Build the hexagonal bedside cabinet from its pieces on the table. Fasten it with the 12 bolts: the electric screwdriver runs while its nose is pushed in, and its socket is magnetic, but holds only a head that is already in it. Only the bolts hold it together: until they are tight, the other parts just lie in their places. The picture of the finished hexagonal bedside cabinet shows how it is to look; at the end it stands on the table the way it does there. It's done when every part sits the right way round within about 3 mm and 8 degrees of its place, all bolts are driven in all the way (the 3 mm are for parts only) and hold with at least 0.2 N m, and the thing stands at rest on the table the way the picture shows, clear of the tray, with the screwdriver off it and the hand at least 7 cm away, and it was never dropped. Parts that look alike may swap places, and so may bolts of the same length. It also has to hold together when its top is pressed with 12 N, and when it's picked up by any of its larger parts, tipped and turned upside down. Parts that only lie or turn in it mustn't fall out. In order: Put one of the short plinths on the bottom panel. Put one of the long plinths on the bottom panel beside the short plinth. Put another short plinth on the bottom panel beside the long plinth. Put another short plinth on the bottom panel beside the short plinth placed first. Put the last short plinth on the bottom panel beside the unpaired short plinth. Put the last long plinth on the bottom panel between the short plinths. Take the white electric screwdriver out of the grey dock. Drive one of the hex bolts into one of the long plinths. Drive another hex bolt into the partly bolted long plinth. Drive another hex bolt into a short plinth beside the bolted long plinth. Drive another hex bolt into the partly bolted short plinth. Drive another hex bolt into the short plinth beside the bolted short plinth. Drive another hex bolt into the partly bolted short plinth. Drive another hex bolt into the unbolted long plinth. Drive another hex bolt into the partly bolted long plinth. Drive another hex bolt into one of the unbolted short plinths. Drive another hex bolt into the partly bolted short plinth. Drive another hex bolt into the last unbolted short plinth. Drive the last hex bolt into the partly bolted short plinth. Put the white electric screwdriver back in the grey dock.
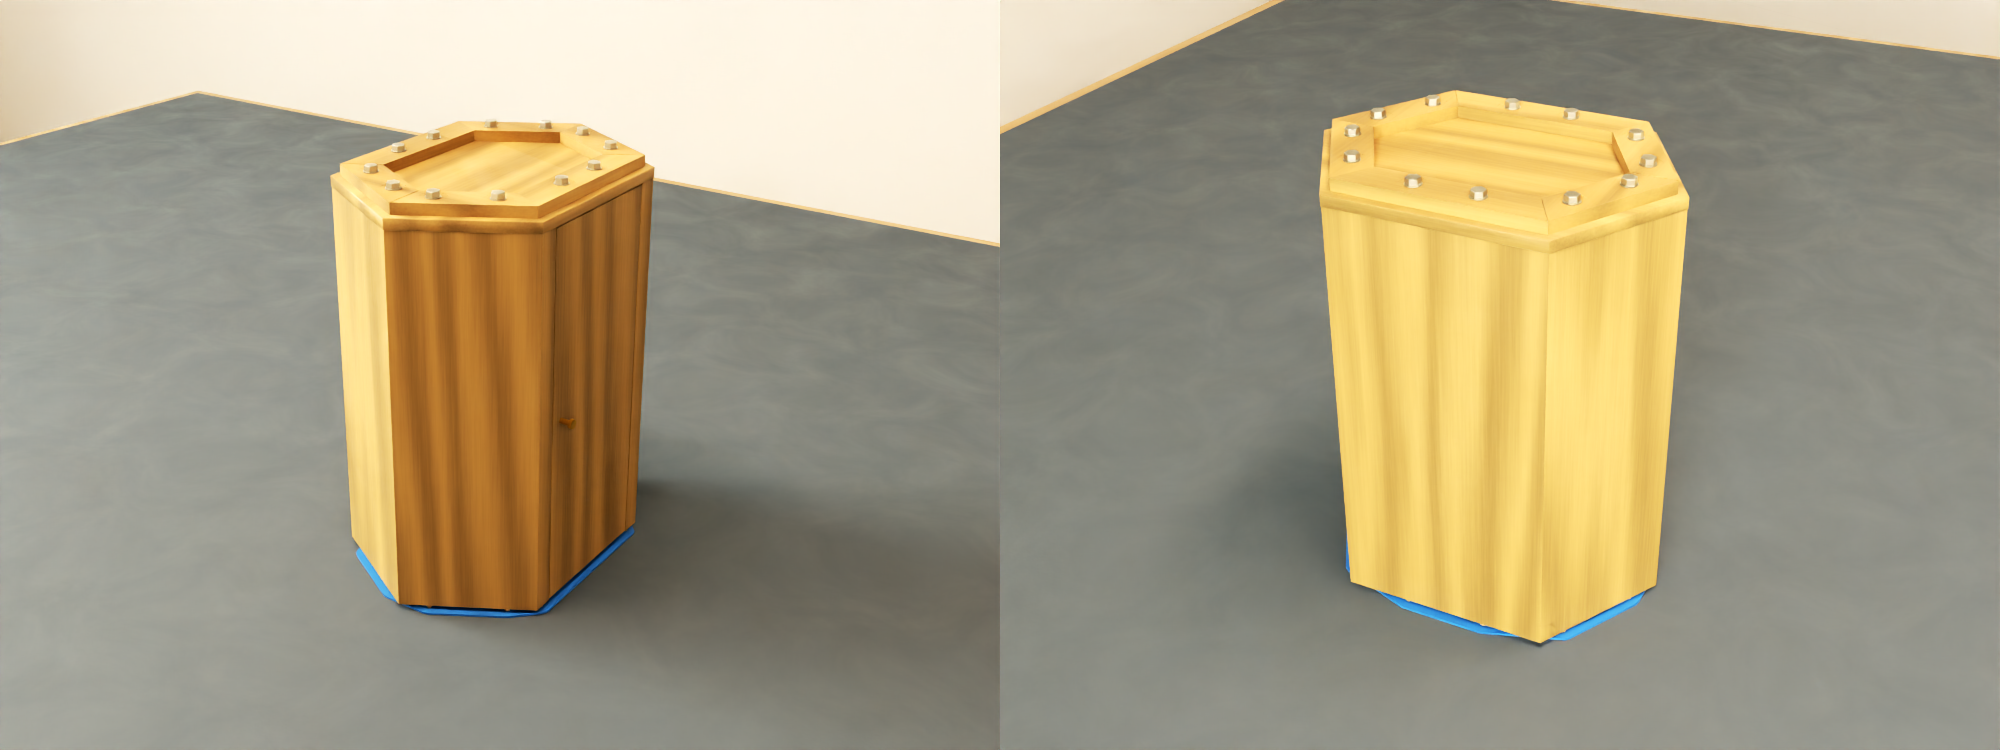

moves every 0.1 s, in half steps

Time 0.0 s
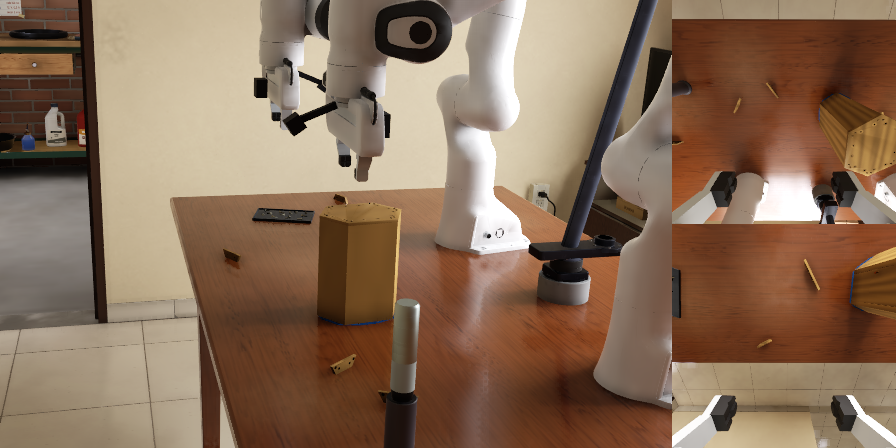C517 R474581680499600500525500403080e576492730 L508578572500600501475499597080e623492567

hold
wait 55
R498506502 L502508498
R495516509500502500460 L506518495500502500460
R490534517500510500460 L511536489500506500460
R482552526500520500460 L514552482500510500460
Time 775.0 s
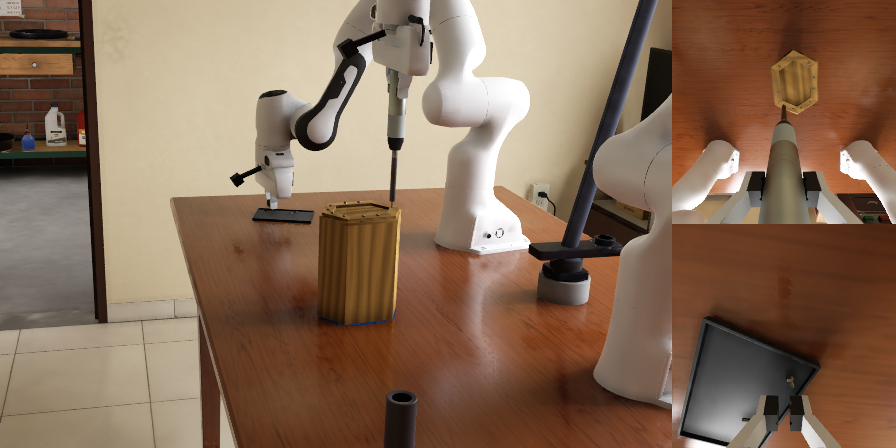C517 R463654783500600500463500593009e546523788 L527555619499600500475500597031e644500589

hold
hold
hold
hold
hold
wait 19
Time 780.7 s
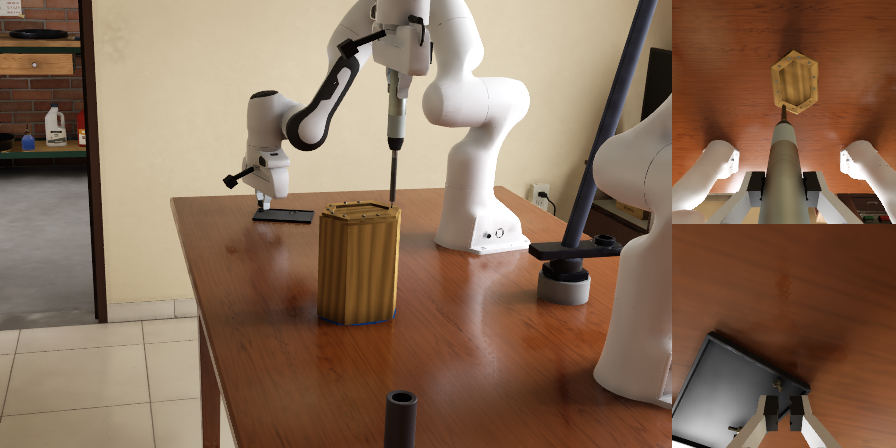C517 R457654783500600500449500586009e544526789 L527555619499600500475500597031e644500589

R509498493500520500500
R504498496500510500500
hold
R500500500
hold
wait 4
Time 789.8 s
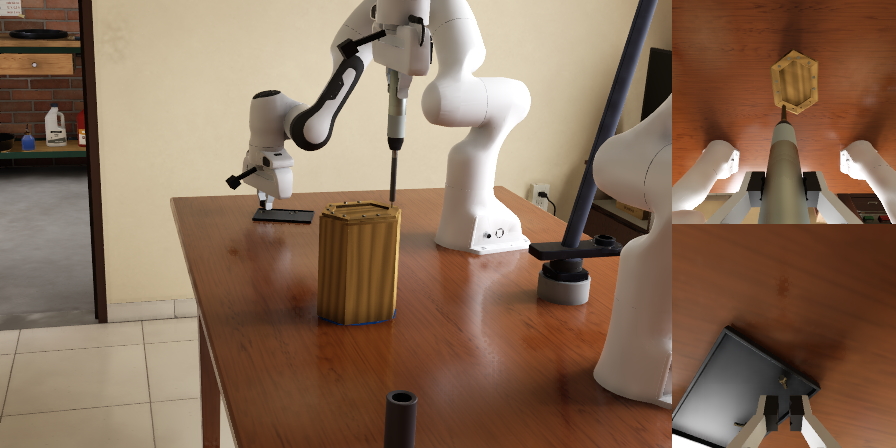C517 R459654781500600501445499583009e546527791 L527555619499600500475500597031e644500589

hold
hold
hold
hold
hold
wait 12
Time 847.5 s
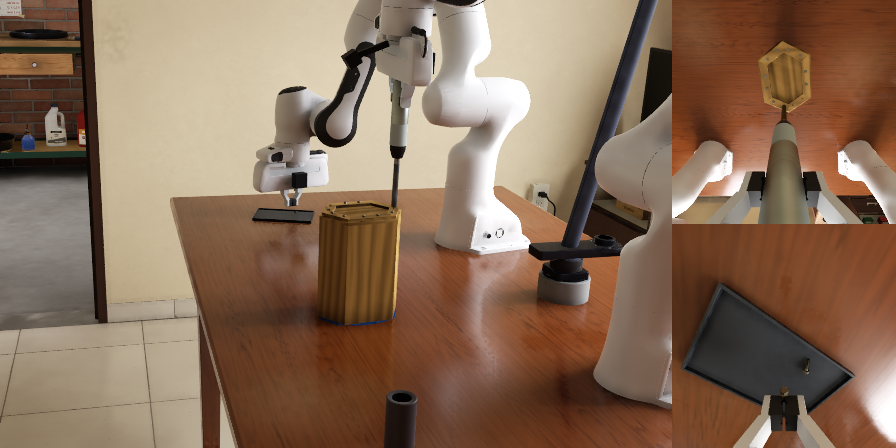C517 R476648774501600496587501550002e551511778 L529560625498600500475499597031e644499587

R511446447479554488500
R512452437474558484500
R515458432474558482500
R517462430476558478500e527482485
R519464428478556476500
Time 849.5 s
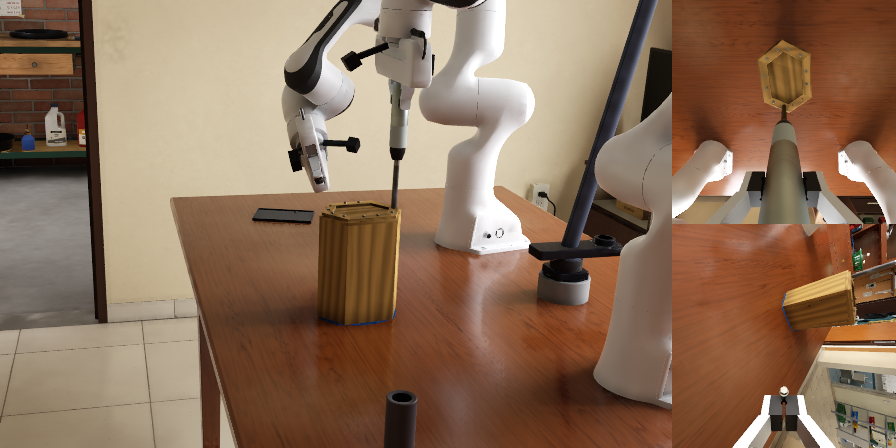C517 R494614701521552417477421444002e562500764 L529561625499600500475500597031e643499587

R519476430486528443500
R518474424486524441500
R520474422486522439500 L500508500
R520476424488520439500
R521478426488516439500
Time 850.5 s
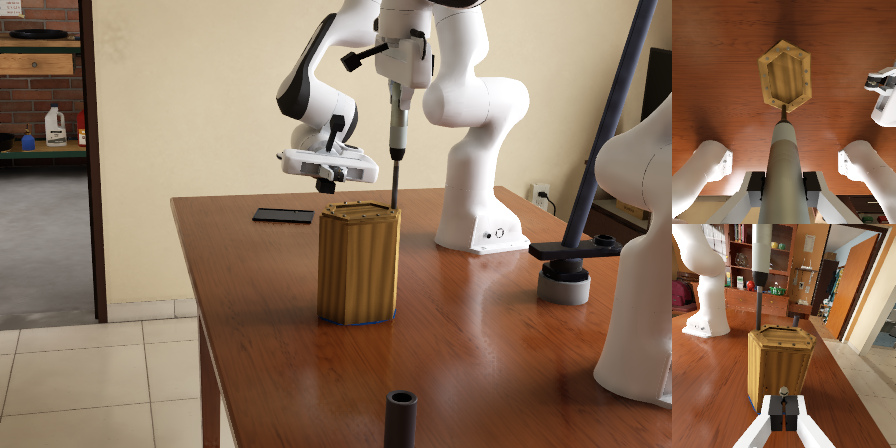C517 R504603663525507404405485474002e544509767 L529561625499600500475499597031e643499587

R515490448496502476500
R511496465
R504500481
R501500492500500500500
hold
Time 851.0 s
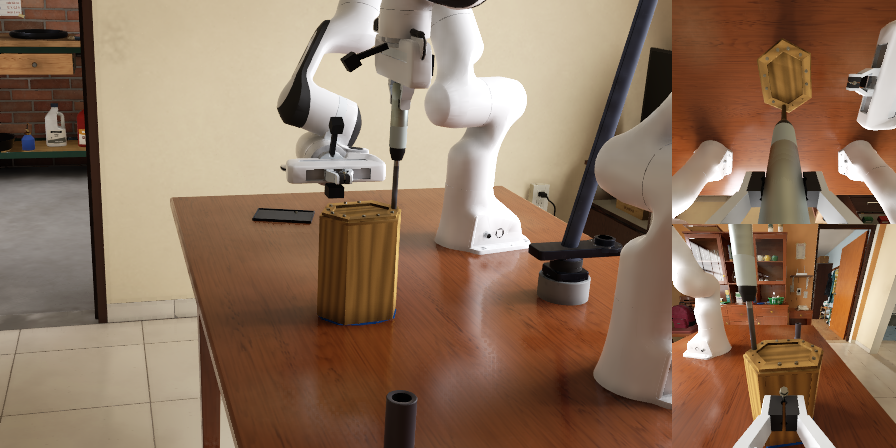C517 R507601653525501403403500475002e539511766 L529561625499600500475499597031e643499587

hold
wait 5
L502506500
L502500500
L502494500
L500480500
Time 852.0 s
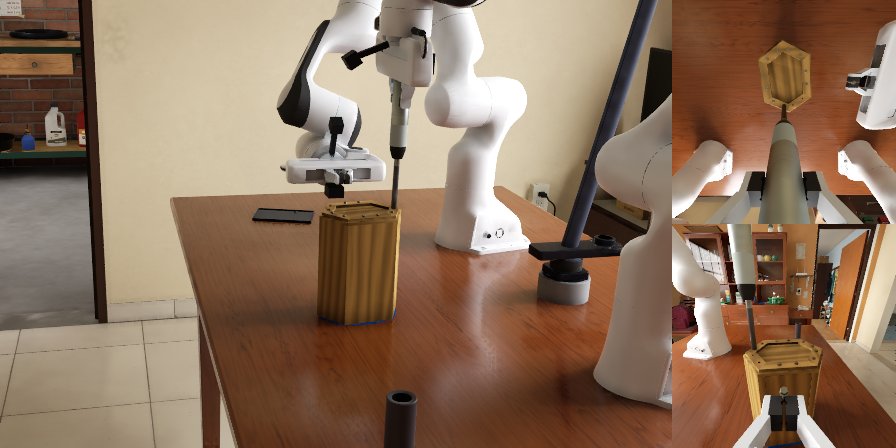C517 R507601653525501403403500475002e539511766 L529560625499600500475499597031e644499587

L500466500
L494454505e496500504
L491456509
L478464516
L464474526
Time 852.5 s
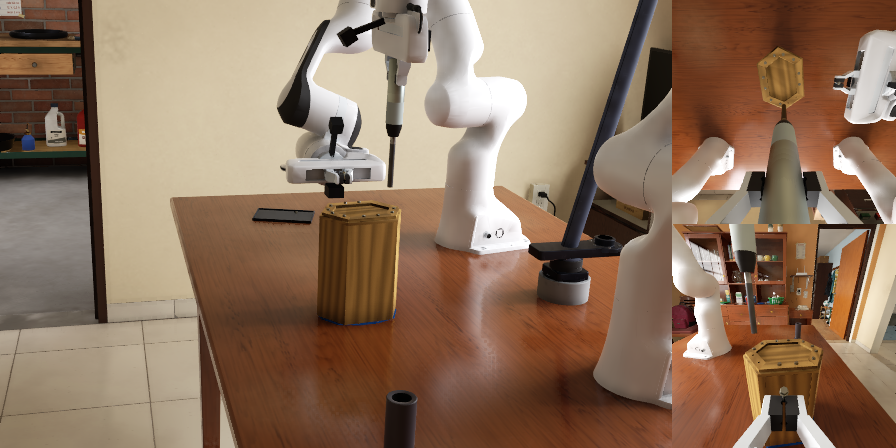C517 R507601653525501403403500475002e539511766 L526550628499600500475500597031e641498587

L451486537
L441496548
L441502552
L447508556
L459502556
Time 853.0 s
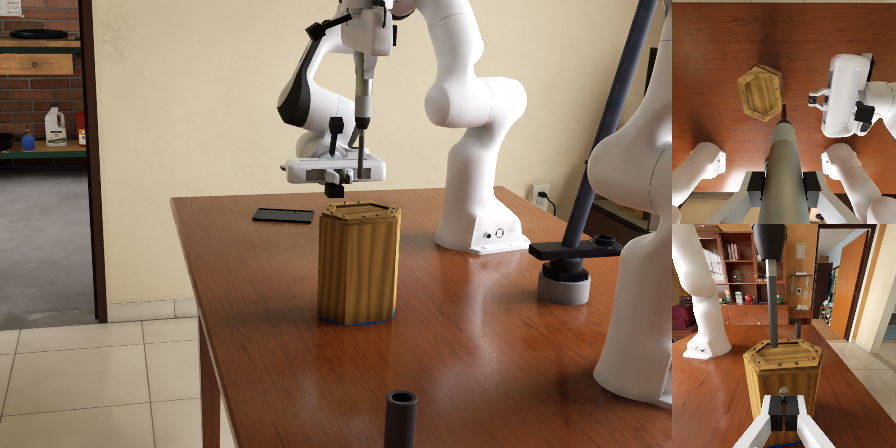C517 R507601653525501403403500475002e539511766 L512550641499600499474501597031e617495578

L469494551
L478496544
L487504533
L494504521
R500500500 L497500508
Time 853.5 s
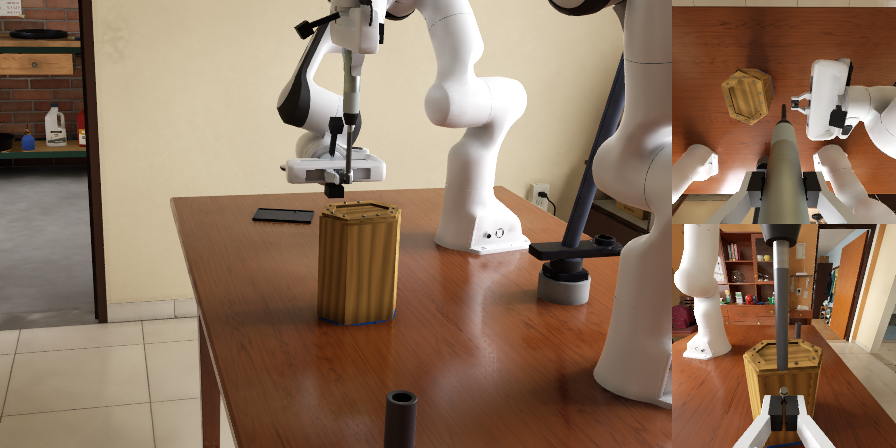C517 R507601653525501403403500475002e539511766 L508550649499600500475500597031e593499564

hold
hold
hold
hold
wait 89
R501502494504500502500
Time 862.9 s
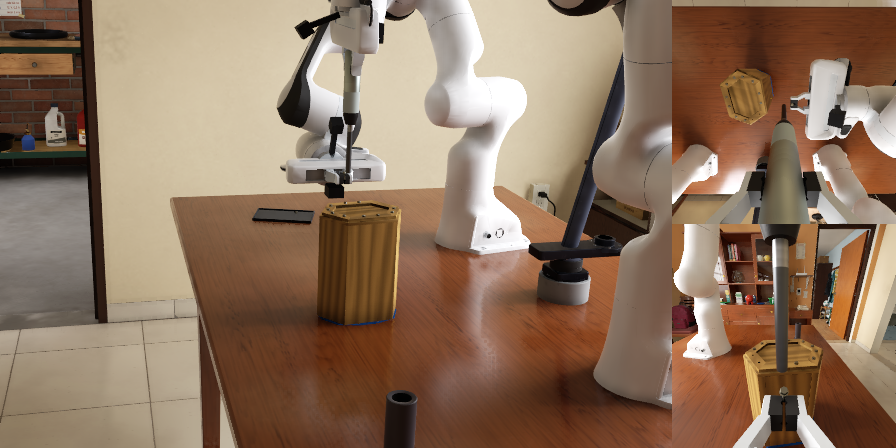C517 R507602653525501403403500475002e539511766 L508550649499600500475499597031e593499564

R503502490510500503500
R506500483515500505500
R506500483517500504500
R507502485515500505500
R505500491510500503500 L500498500500500502500
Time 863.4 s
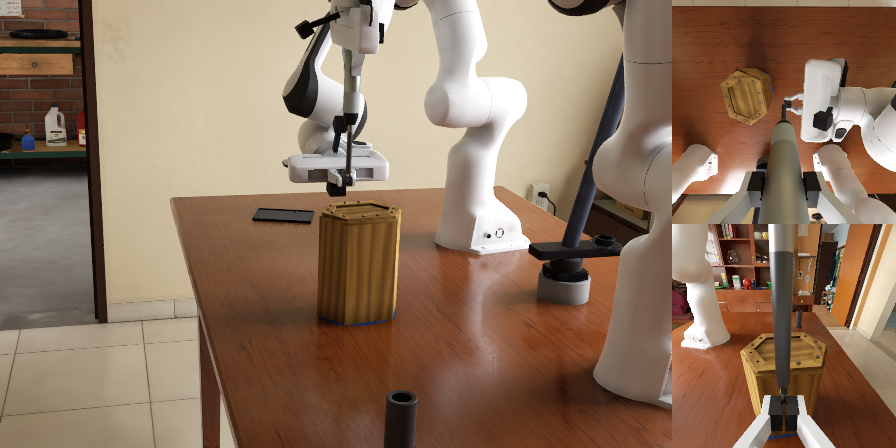C517 R508602649525514404403499475002e543506759 L508550649499600500475499597031e593499564

R504496496
R502492500502500500500
R500492502
R500492500
R500492500 L500500500
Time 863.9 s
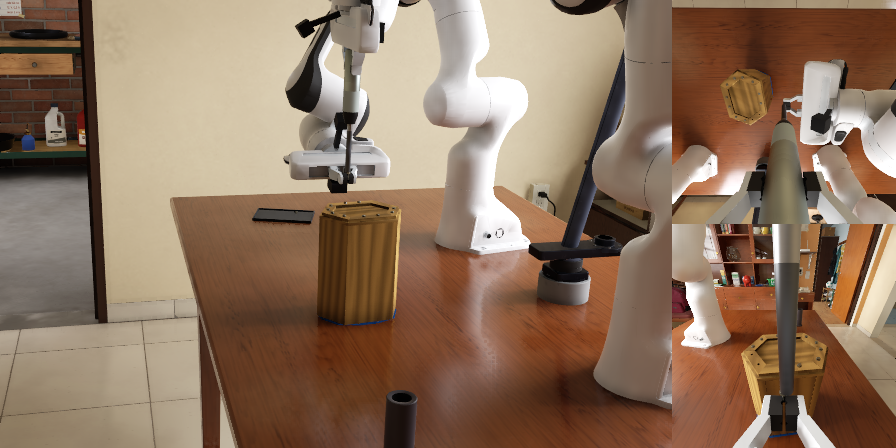C517 R508600649525516404403500475002e546504758 L508550649498600500475499597031e594498564

R500492500
R500492500496500498507
R502490498492500499500
R500490498490500499500
R500492498492500499500
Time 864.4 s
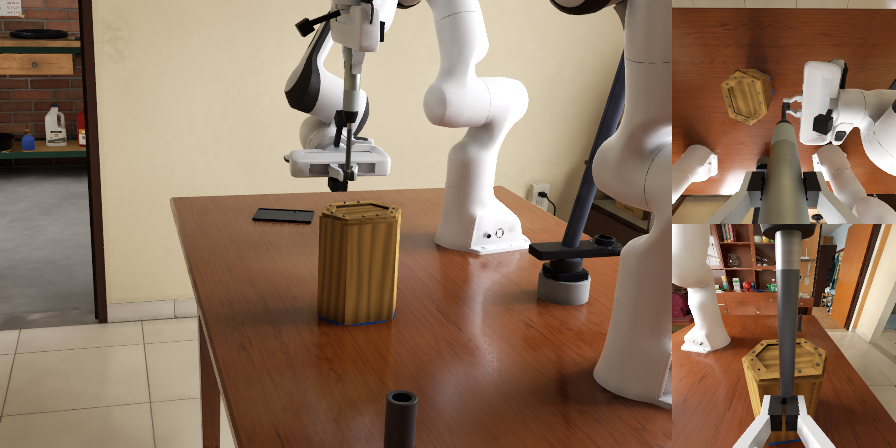C517 R508599649525511404403499475002e545505760 L508549649498600501475499597031e594499564

hold
R500498500498500498500
R500502500
R502502500
R500502500
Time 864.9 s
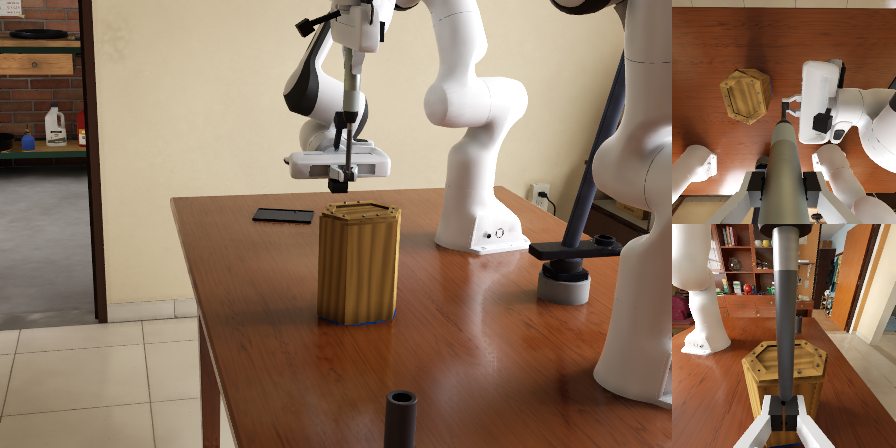C517 R509599648525510404403500475002e543506761 L508549649499600501475499597031e594498564

R500500500 L500504498498500500500
hold
hold
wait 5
R498504500
R498508502
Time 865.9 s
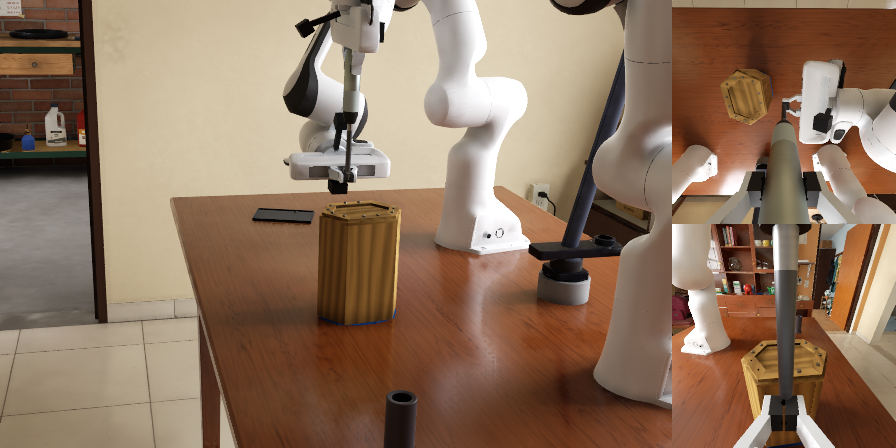C517 R508600648525509404403500475002e543506761 L508550649499600500475499597031e594499564

R497508510494500499500
R496506519490500497500
R494504523490500497500
R496504519492498497500 L500498500
R497502512494498499500
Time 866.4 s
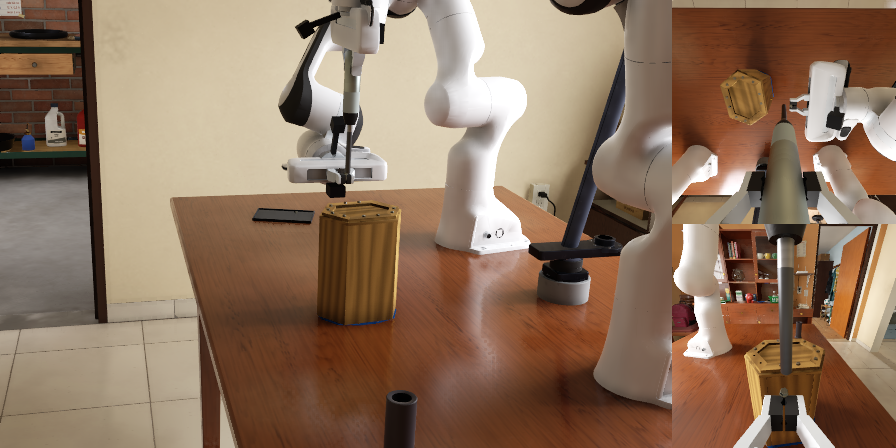C517 R507601653525501403403500475002e540510765 L508550649498600500475499597031e594499564

hold
R500500500
hold
hold
hold
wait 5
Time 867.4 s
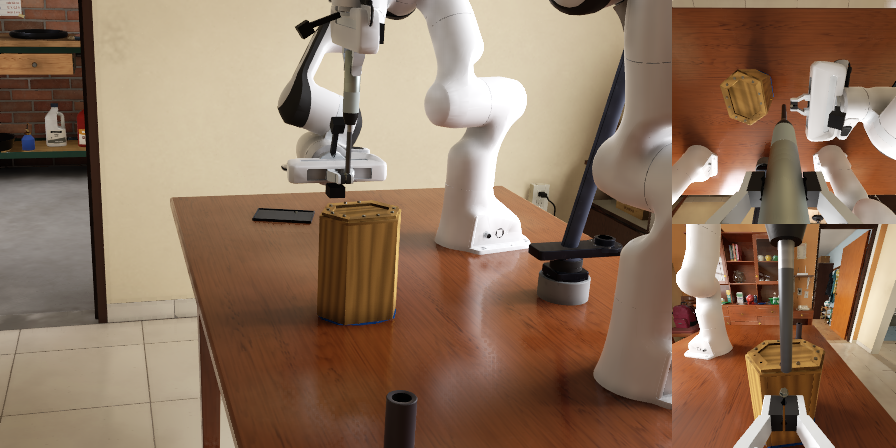C517 R507601653525501403403499475002e539511766 L508550649499600500475500597031e594499564

hold
hold
hold
hold
hold
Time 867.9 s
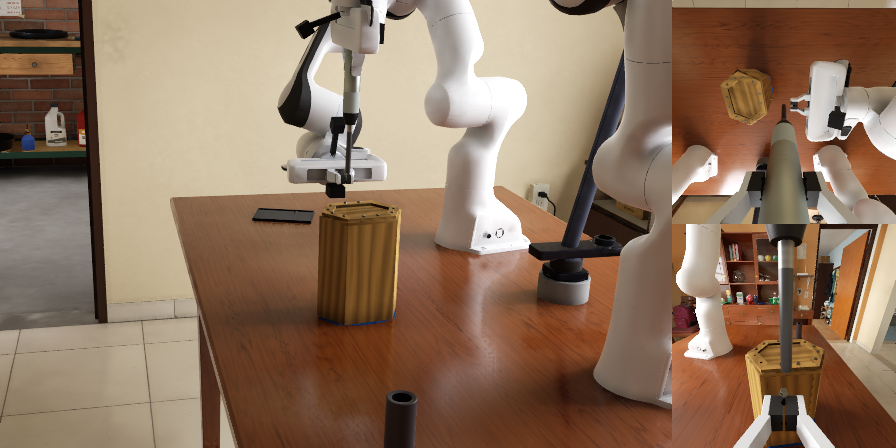C517 R507601653525501403403499475002e539511766 L508550649499600500475500597031e594499564

hold
hold
hold
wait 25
R500500496
R501500492502500500500
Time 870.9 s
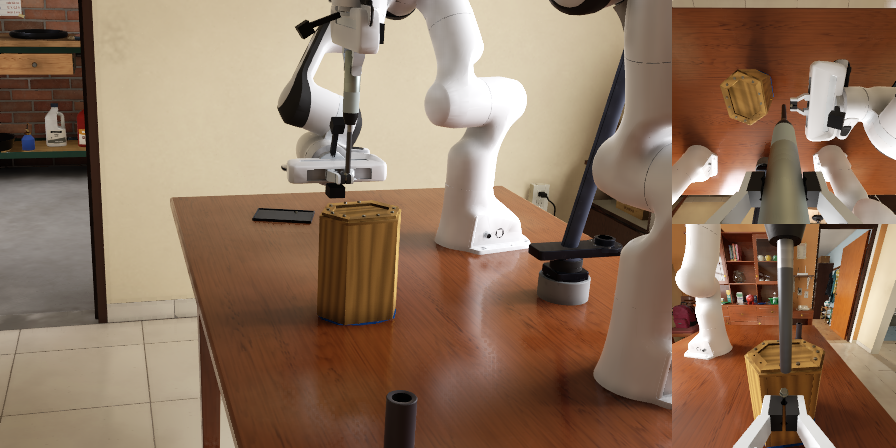C517 R507601653525501403403499475002e539511766 L508550649499600500475500597031e594499564

R503500488506500501500
R502500484508502503500
R502500484508502501500
R503500488506500501500
R501498492
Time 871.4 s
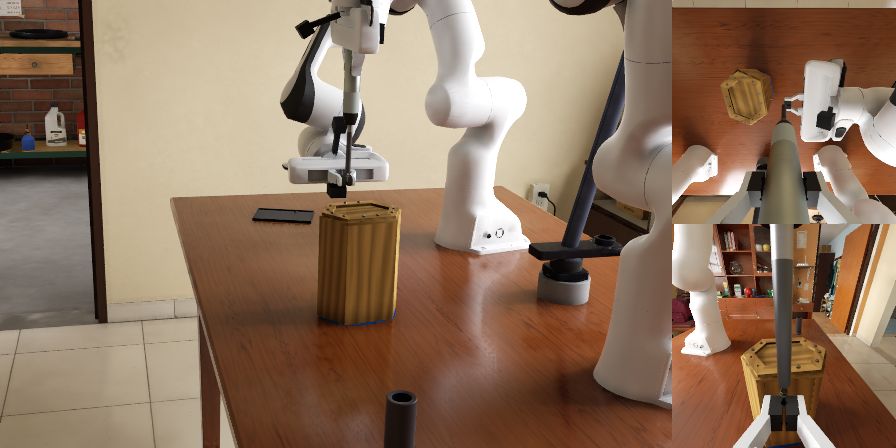C517 R508601649525507403403500475002e540508762 L508550649499600500475500597031e594499564

R500494496
R500492500
R500490502
R502492502
R500492500
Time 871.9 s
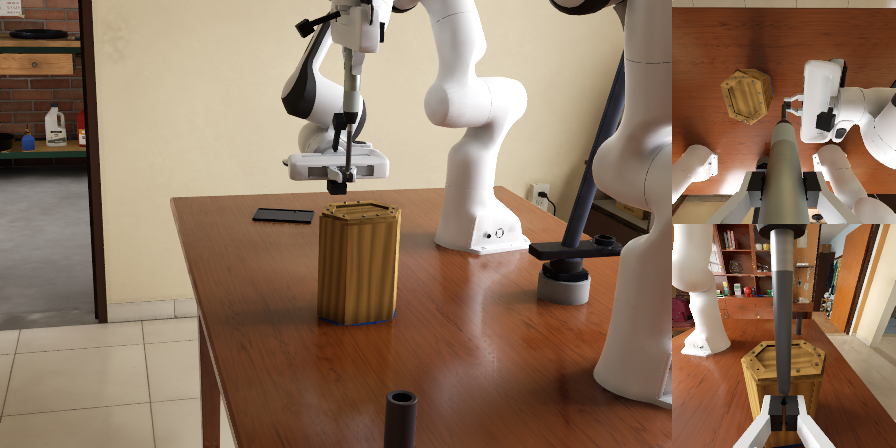C517 R508600649525508403403500475002e542507761 L508549649499600500475499597031e594499564

R500492498
R500492498
R502492498
hold
R500494498
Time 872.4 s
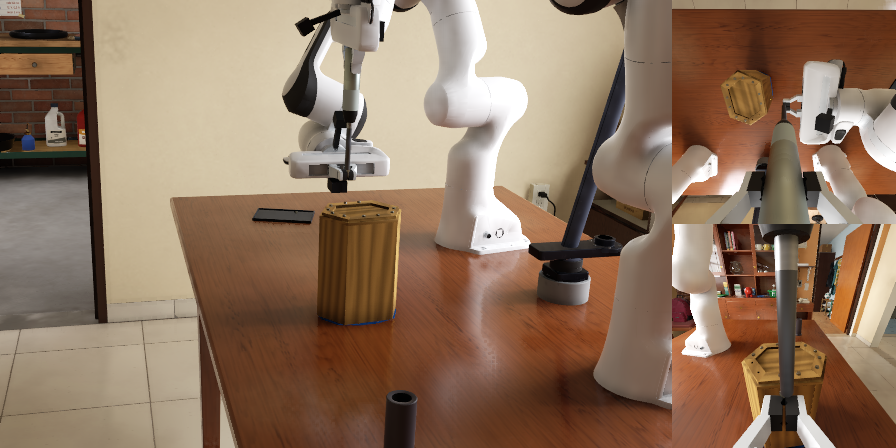C517 R508599649525508403403500475002e543507761 L508549649498600500475499597031e594499564

hold
R498498500
R500502502
R502504500
hold
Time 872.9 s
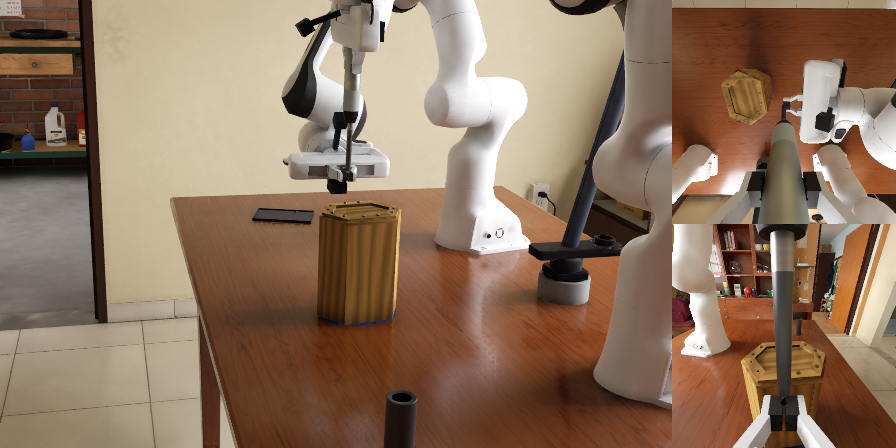C517 R508599648525507403403499475002e542507761 L508549649499600500475500597031e594499564

hold
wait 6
R500500500
R500506500
R498510504
R497508512496500498500
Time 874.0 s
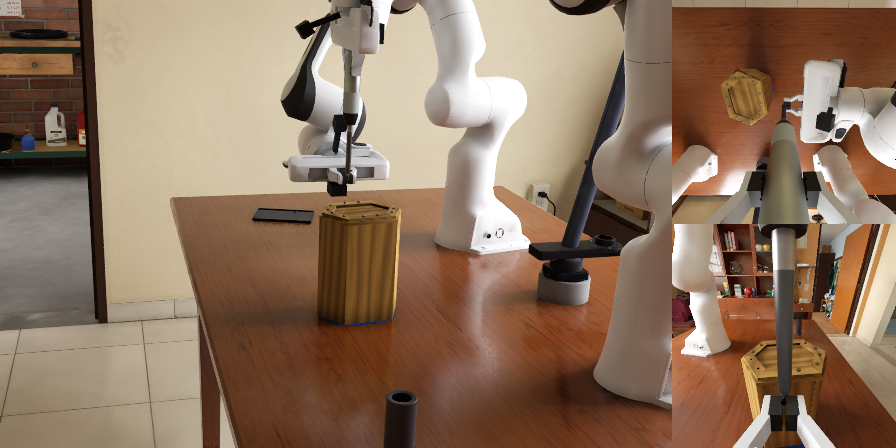C517 R508601649525507403403499475002e541508762 L508550649499600500475499597031e594499564

R496506519492500497500
R494504519492500497500
R495502515494500499500
R497500508
hold
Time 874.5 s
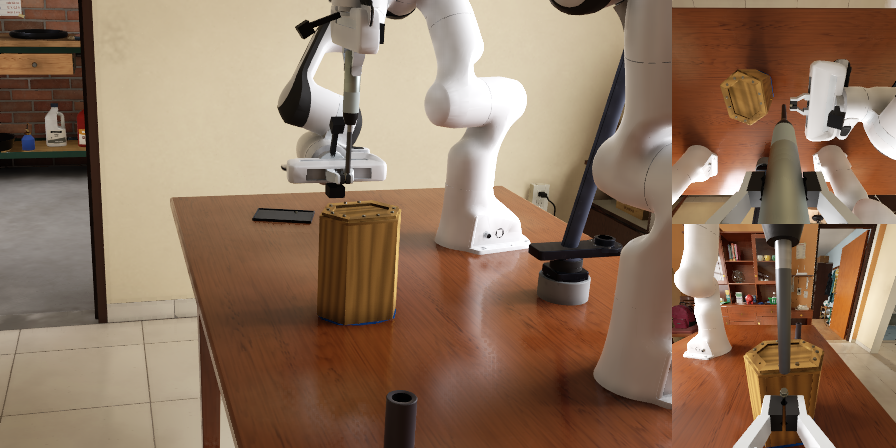C517 R507601653525501403403500475002e539510765 L508550649498600500475500597031e594499564

hold
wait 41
R502500496
R503500492502500502500
R505498485504500502500
R504500483506500501500
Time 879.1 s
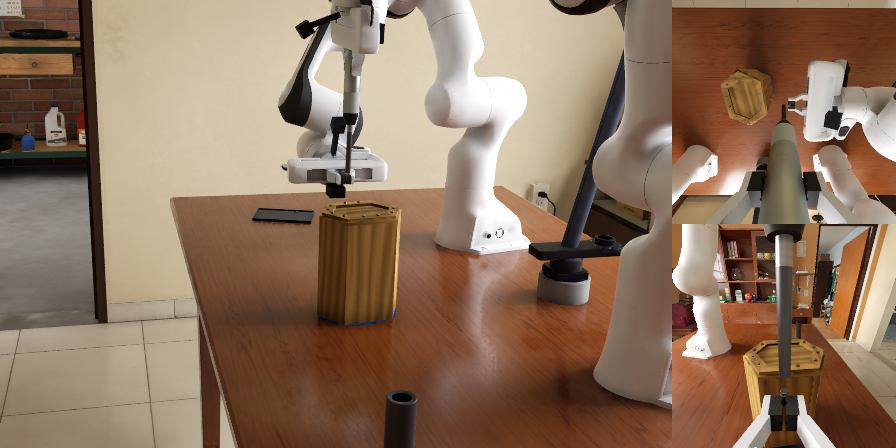C517 R507601651525502403403499475002e539510764 L508550649499600500475500597031e594499564

R502500484506500501500
R501500488
R499496494
R500494498
R500492500
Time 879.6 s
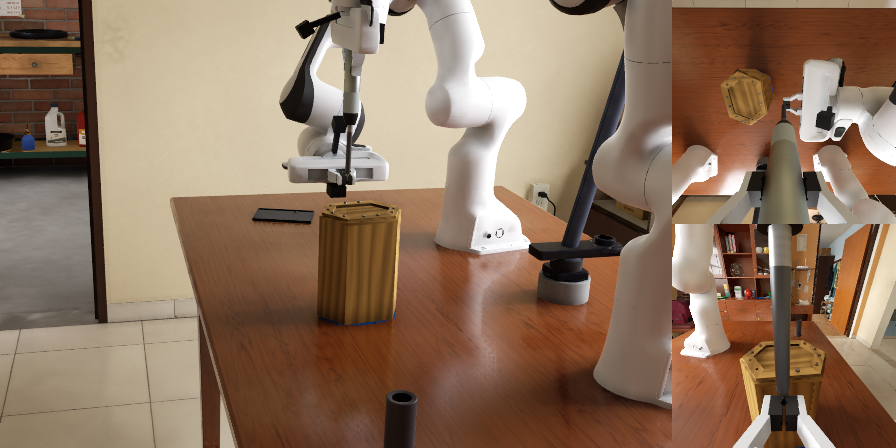C517 R508601648525506403403499475002e540509762 L508550649499600500475500597031e594499564

R500492500
R500492500
R502492500500500500500
R500492500
R500492500
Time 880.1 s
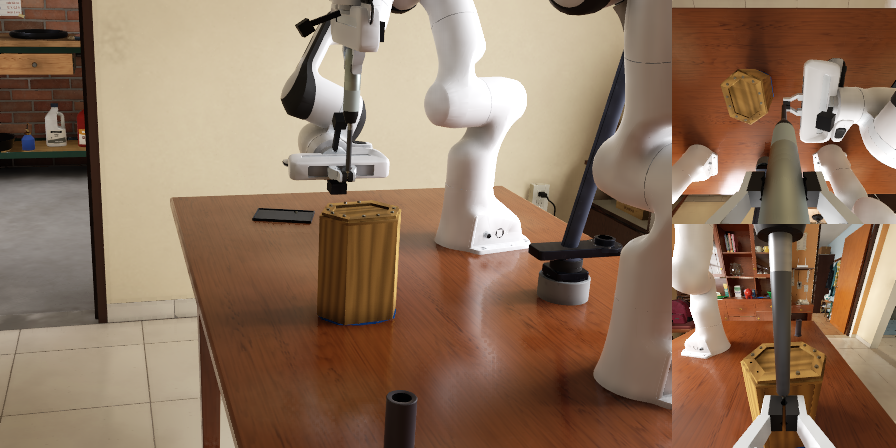C517 R508599648525506403403500475002e542507762 L508549649499600500475500597031e594499564

R500492500
hold
R500494498
R500498498
R500502500
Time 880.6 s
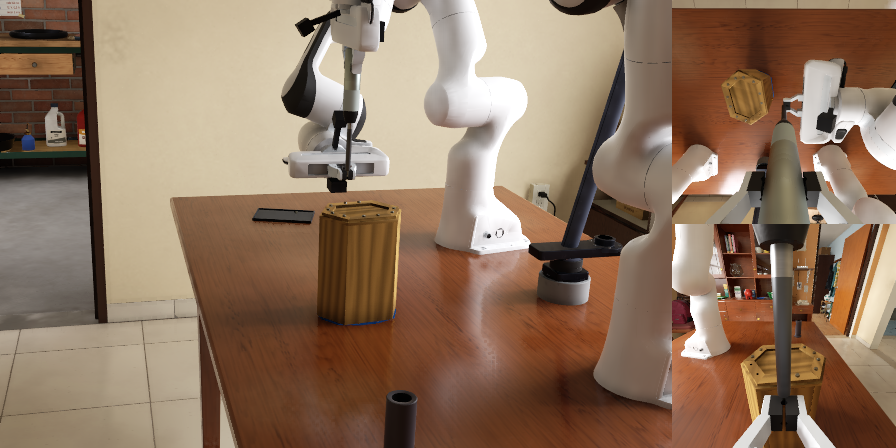C517 R508598648525506403403499475002e542507762 L508549649498600500475500597031e594499564

R500506502
hold
R500502500
hold
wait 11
R500500500500500500514
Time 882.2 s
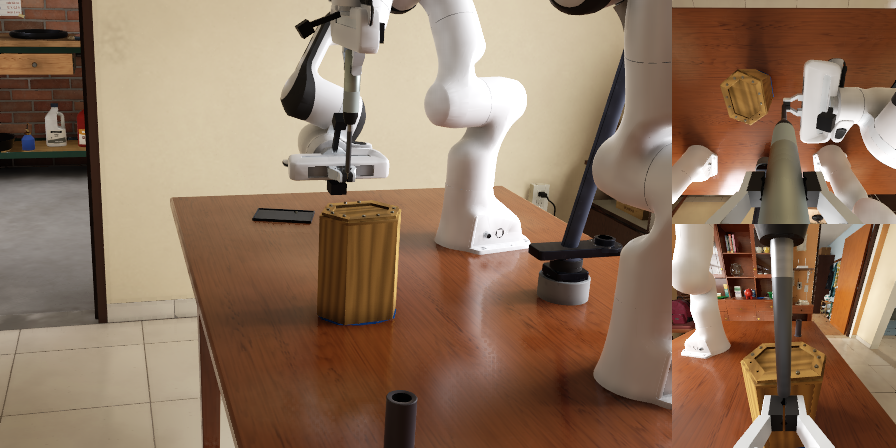C517 R508599649525506403403499475002e541508762 L508550649499600500475499597031e594499564

R500500500500500500508
hold
hold
hold
hold
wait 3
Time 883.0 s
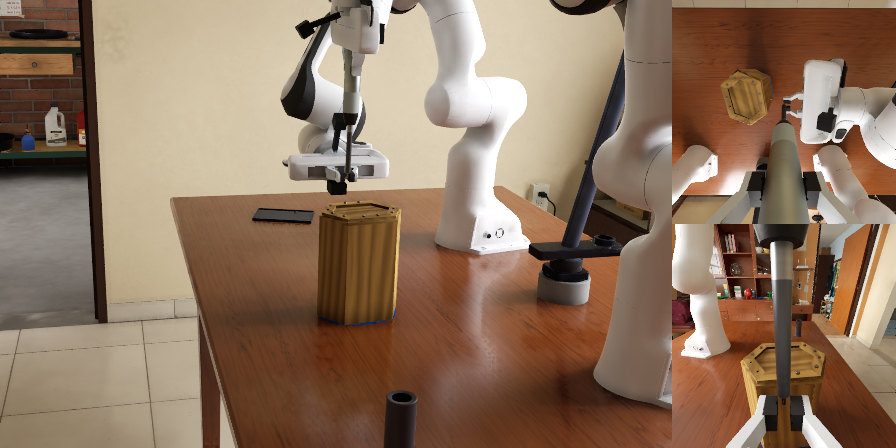C517 R508599649525506403403499475010e541508762 L508550649499600500475500597031e594499564

hold
R498500502
R497500510
R494500523 L502498498
R488502539504500500500 L505500493
R483506556508500501500 L513502487
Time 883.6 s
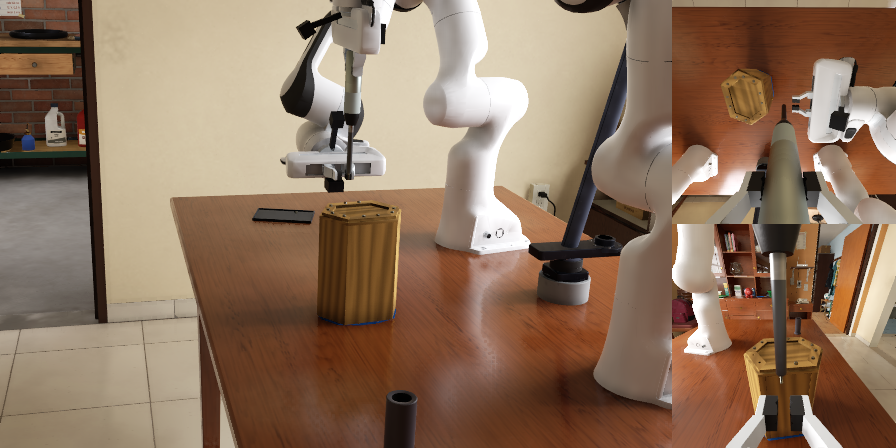C517 R506600655525508403403500475010e544507763 L509550648498600500475499597031e595498564

R483514568517500504500 L524504476e578478534
R483520576522500504500 L533510467498500498500e628478590
R482522582527500505500 L544516459e653494619
R479522591529500505500 L553514446
R480526597531498507500 L557504444500498502500
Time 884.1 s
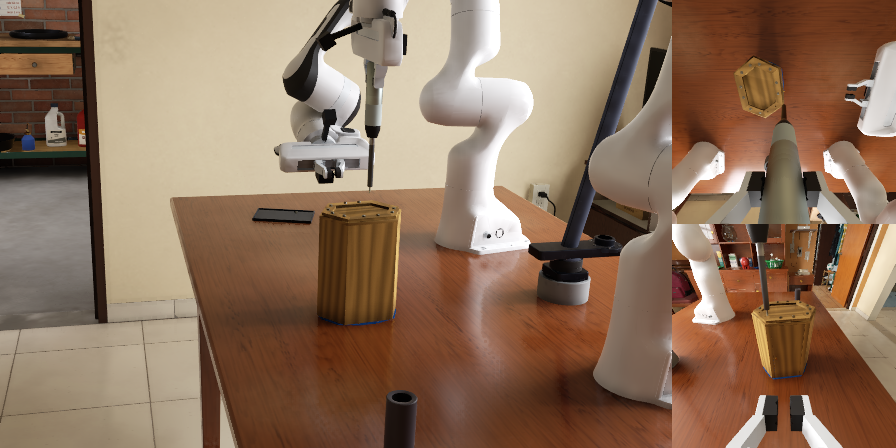C517 R502604674524527407403501476010e557499759 L518554639500600500475500597031e625496583

R480532599533500507500 L555504450
R480532601535500507500 L540504462
R478528601535500507500 L526504475
R476526601535500509500 L513502487
R478528603535500509500e519492488
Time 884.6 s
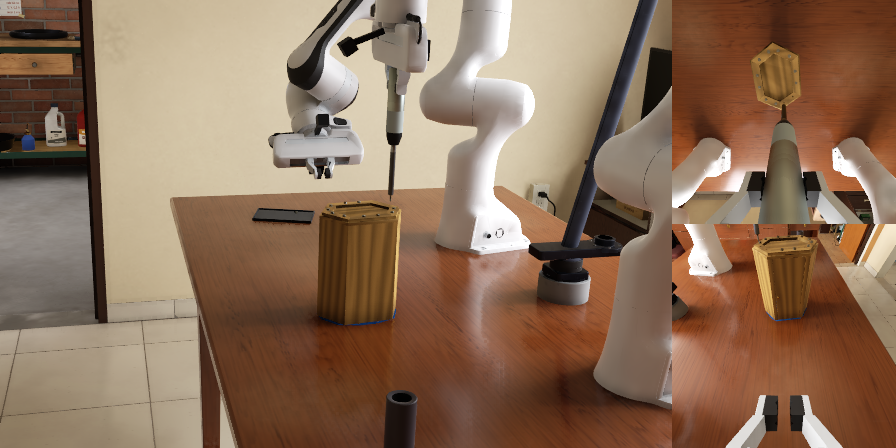C517 R496612700521555419403502476010e566496756 L528555630499600500475499597031e640498587

R478528603535502507500 L500498500500500500500
R478530601535502507500
R476530599535502509500e493494469
R474530603535500509500
R474532605535500509500
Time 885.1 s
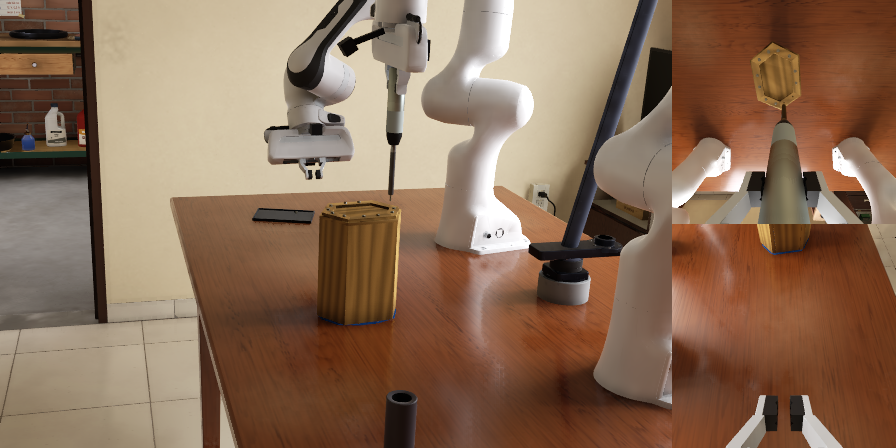C517 R490620730515580442402503479010e566495749 L528555630499600500475500597031e640498587

R474532605535502509500
R474534603535502509500e441506393
R472534603535502509500e425518371
R474540601535502507500
R474544597535502507500
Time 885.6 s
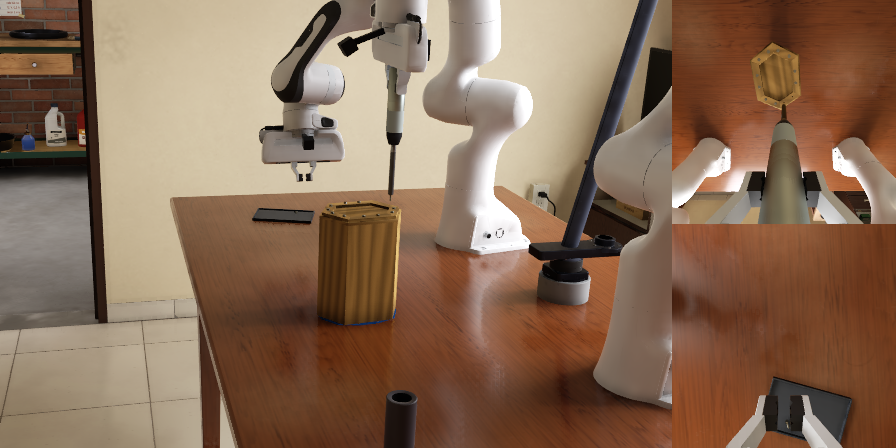C517 R484628755509593465402502481010e551498725 L528555630499600500475499597031e640498587

R473550593535502509500e422546443
R475552593535502509500
R479556587533502509500e421564452
R483558576531502509500e422578442
R490558557525500508500e430580447
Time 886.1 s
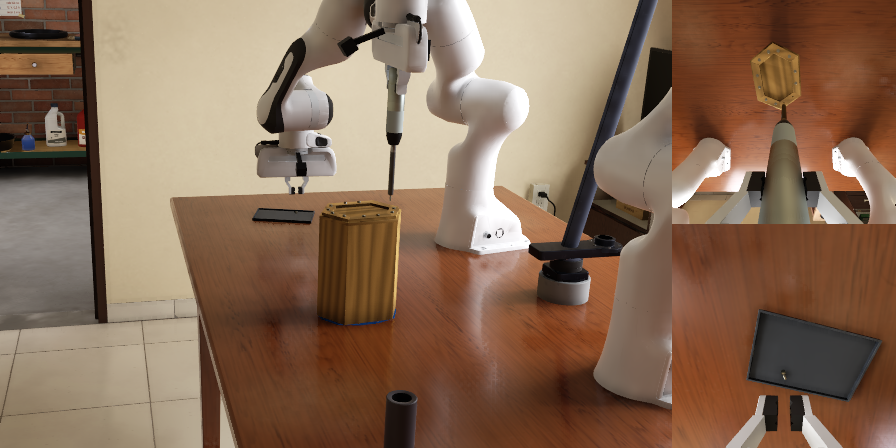C517 R479644780502600495401501483010e530514711 L528555630499600500475499597031e640498587

R493558535517500504500e444574459
R495548515508500503500e461558470
R496534504
R496516500e489522487
hold
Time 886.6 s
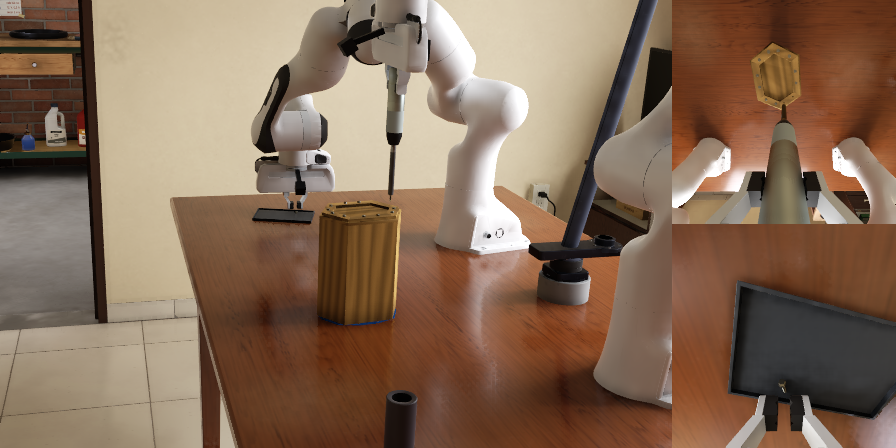C517 R478654783501600500402501483010e520527704 L528555630499600500475500597031e640498587

hold
hold
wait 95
R498502500500496500500
R496502500500490500500e497512488
R492502499500484500500e496520478
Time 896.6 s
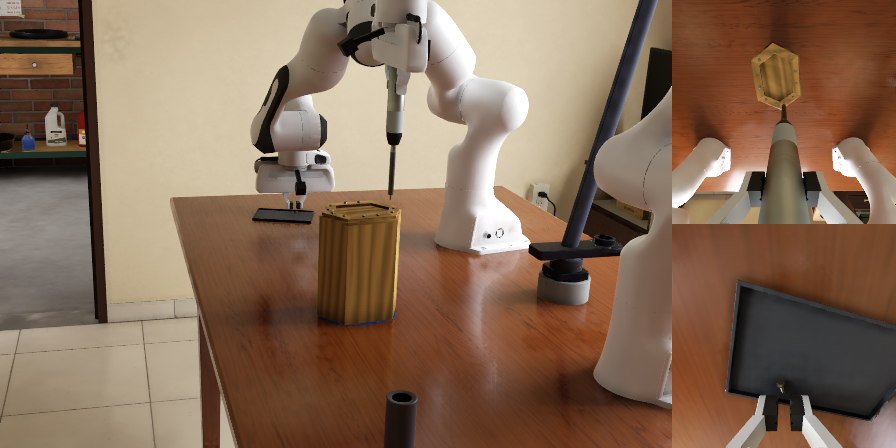C517 R477654783500600500402500479010e520529703 L528555630499600500475500597031e640498587

R488502497500478500500
R490502499500480500500
R494502501500488500500
R496504502500494500500
R498506502
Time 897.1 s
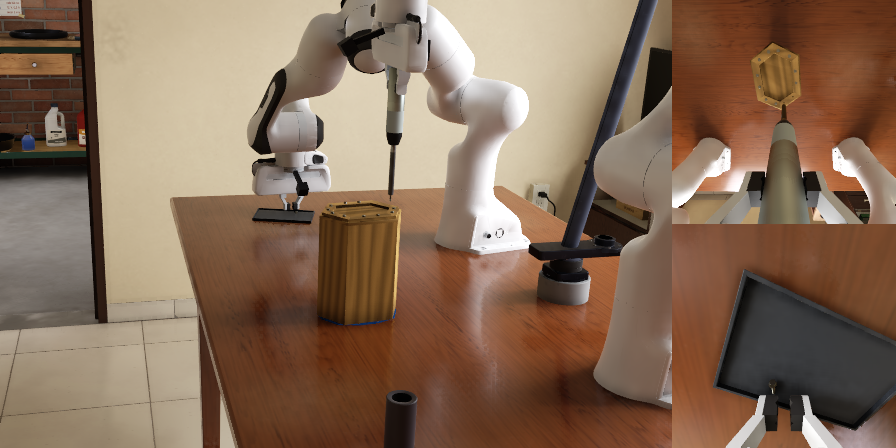C517 R475655783500600500406501466010e519531702 L528555630499600500475499597031e640498587

R500506500e497510492
R502504498
R502502496e500514482
R504500496
R503500492e504508483
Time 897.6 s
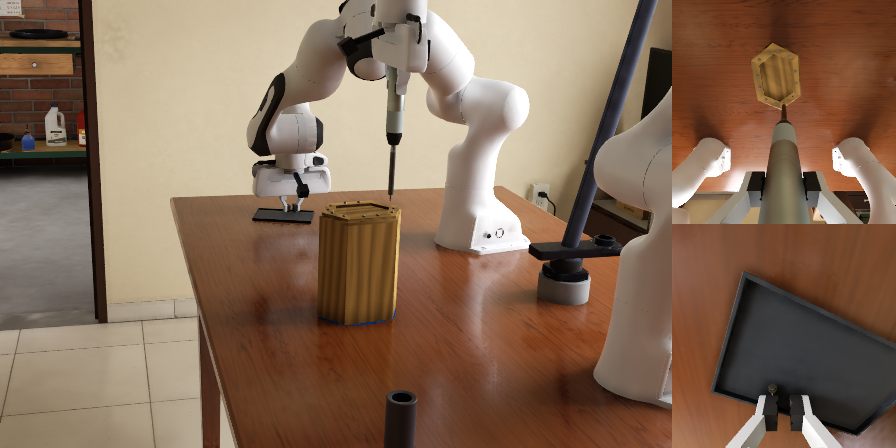C517 R476655782500600500406500466010e518534699 L528555630499600500475500597031e640498587

R503500492
R503500490
R505498491
R505500493
R501500494
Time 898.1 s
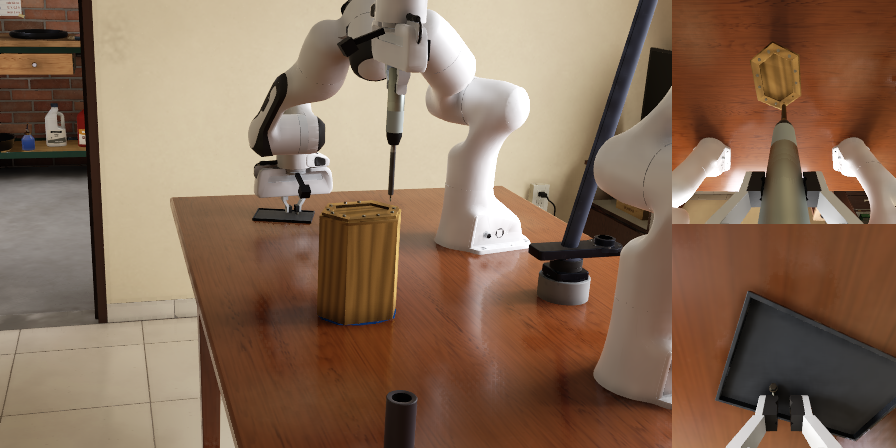C517 R477655780500600500406500466010e520533697 L528555630499600500475500597031e640498587

R500498498
R500492500
R504492504
R508494503
R511496505
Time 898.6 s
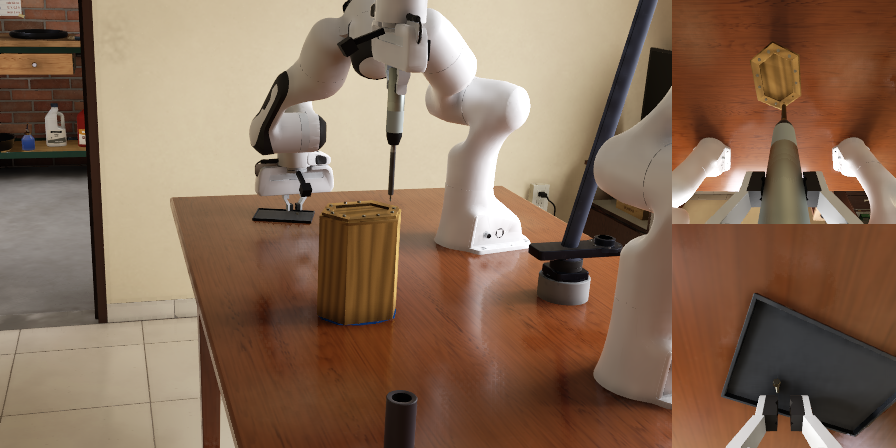C517 R478654780500600500406500466010e520532697 L528555630499600500475500597031e640498587

R508496503
hold
R502500500
hold
hold
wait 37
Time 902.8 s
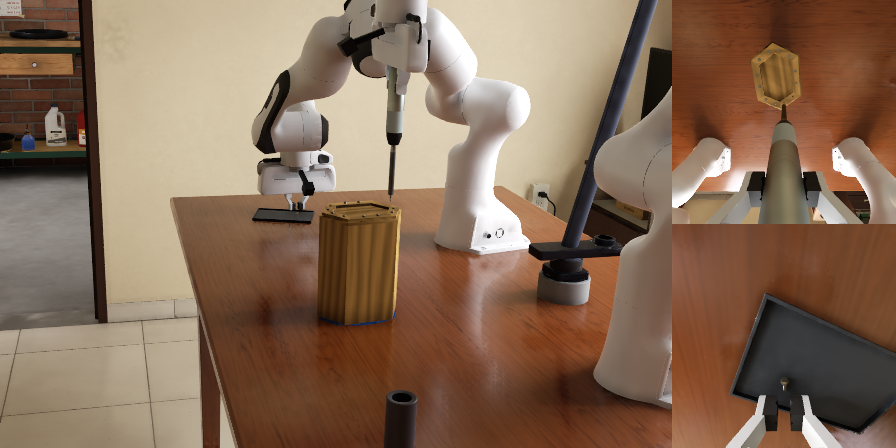C517 R479654780500600500406500466010e521532697 L528555630499600500475500597031e640498587

hold
hold
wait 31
R500502500500502500500 L500500500
R500508500500510500500 L498502500
R500514500500516500500 L496504500
